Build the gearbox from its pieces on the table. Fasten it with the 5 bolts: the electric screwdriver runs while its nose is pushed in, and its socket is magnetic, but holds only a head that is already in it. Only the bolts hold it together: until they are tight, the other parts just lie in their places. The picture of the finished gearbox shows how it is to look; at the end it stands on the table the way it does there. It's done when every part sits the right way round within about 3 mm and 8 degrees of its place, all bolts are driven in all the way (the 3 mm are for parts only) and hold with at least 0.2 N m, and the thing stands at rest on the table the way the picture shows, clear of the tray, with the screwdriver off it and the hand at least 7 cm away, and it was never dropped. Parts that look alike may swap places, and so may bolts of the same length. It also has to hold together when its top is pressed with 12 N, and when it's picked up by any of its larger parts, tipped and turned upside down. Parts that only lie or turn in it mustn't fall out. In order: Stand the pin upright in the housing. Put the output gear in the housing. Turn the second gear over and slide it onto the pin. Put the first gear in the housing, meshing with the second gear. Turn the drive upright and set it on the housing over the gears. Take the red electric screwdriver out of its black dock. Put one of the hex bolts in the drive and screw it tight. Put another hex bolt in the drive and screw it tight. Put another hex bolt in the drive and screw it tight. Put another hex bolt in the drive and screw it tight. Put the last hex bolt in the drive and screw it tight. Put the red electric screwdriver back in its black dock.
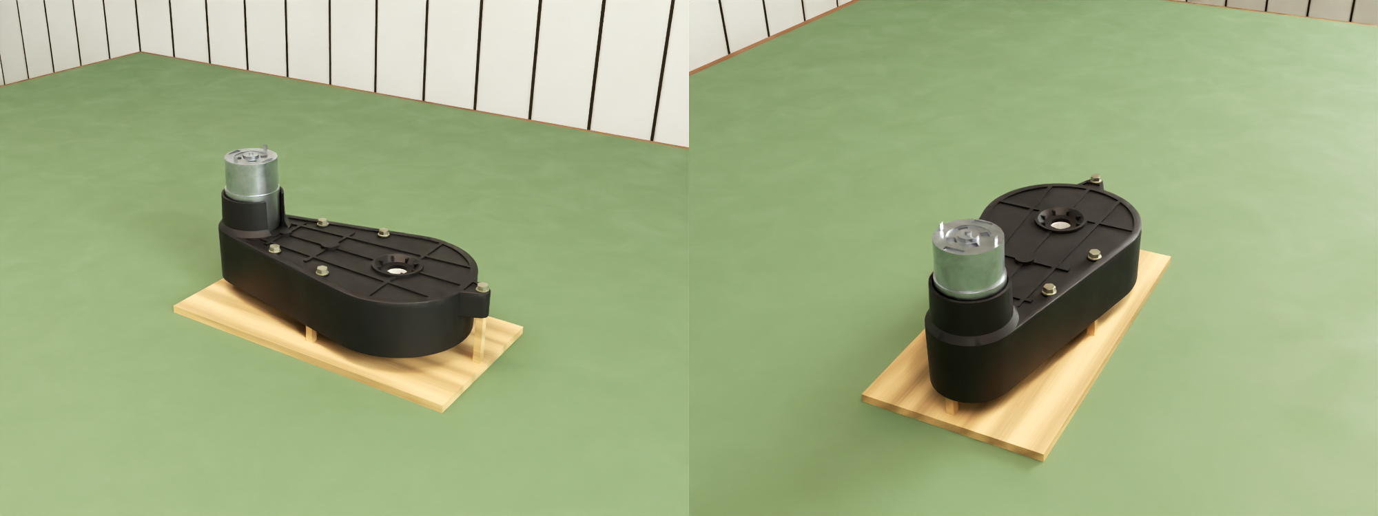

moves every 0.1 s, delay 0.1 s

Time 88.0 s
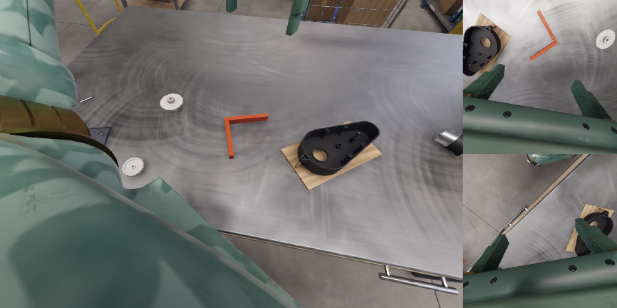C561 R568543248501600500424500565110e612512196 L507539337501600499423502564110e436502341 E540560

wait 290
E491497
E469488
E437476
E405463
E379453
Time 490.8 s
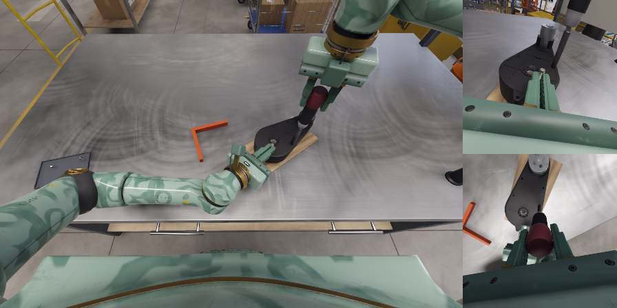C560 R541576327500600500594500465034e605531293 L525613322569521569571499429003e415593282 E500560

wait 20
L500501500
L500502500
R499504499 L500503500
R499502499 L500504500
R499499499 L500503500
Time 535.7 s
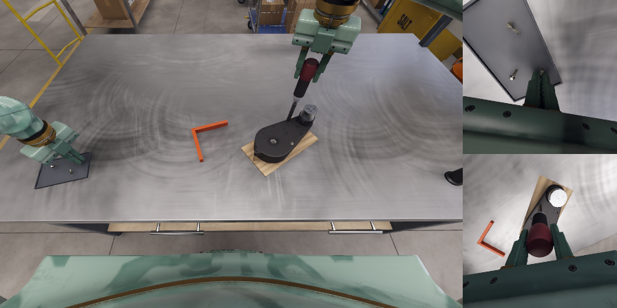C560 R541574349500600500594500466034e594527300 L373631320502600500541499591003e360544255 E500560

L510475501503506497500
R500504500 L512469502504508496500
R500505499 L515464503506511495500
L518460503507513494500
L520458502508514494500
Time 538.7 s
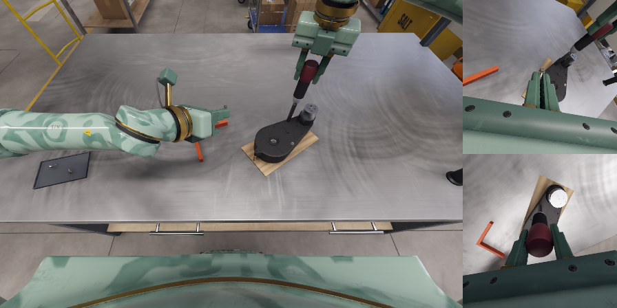C560 R541575348500600500594500465034e595528300 L495587332564545563577467445003e387559290 E500560

L532527504517505502500
L530532503517504502500
R500505499 L527533503515503502500
L523531505513503502500
L519526506510502502500
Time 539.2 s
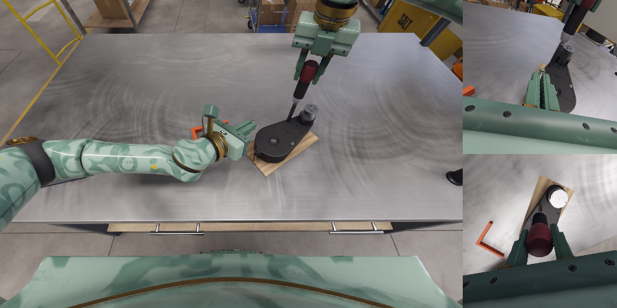C560 R541575348500600500594500466034e595528300 L512601334568527568572490431003e402578290 E500560

L515521507506501501500
L511515507503500500500
L508509506
L505505504
L502503502
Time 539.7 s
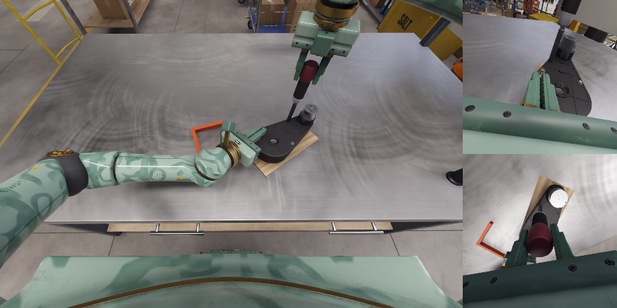C560 R541575348500600500594500465034e595528300 L520611338570520569571499429003e411585289 E500560

hold
hold
hold
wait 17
L500502500
L500504500
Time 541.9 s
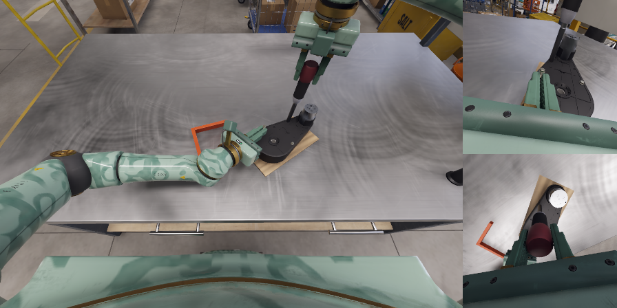C560 R541575348500600500594500465034e595528300 L521612338569520569571499429003e412585289 E500560

R501503500 L500505499
R501500500 L501504500
R500497499
R500494499
R500488499 L500501500
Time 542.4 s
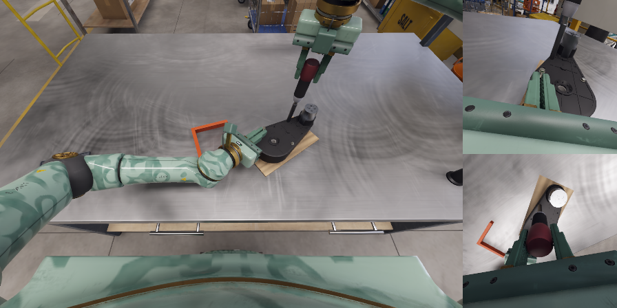C560 R541574348500600500594500465034e595527299 L521613338569520569571499429003e412586288 E500560

R500480499
R498477499
R495477497 L500500500
R489478493 L500499500
R481481489 L500496500
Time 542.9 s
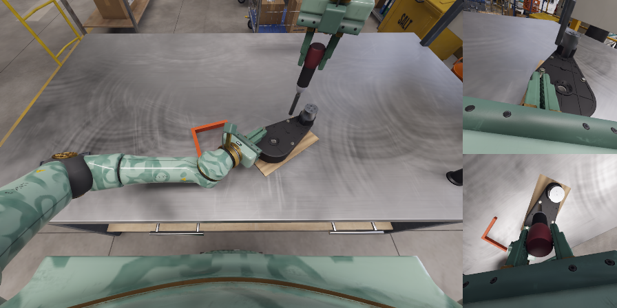C560 R540564347499600500594500465034e593521299 L521613338569520569571499429003e412586288 E500560

R475484484 L500493500
R471488482 L500492500
R469492481 L500493499
R471496482 L500493499
R477499486 L499494500
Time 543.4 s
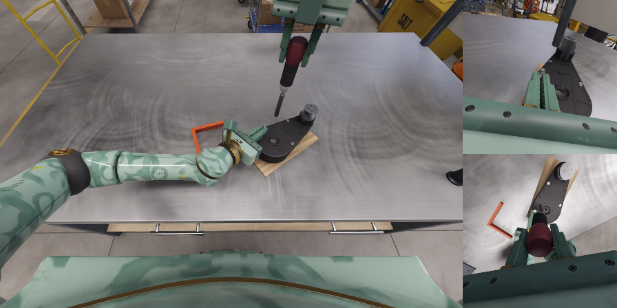C560 R525557339500600500594500465034e587517302 L521610338569520569571499429003e412585289 E500560

R484501490 L499495500
R491503494
R496503497
hold
hold
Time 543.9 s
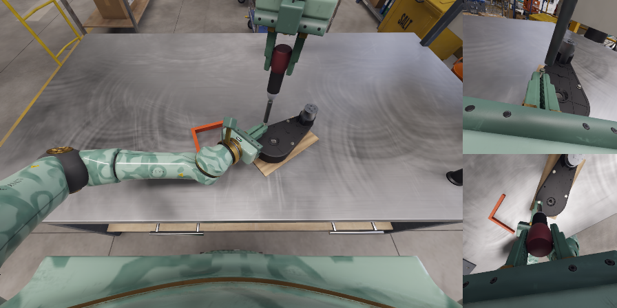C560 R518559335500600500594500465034e583518303 L520609338569520569571499429003e411584289 E500560

R500499499
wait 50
R500500501
R500501503
R501503504
R502504504
R501504502
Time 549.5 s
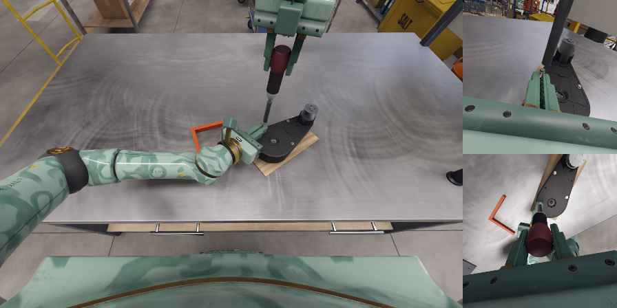C560 R519560336500600500594500465034e582519304 L520609338569520569571499429003e411584289 E500560

R500503500
R500502499
R500502499
R500502499
R500501500
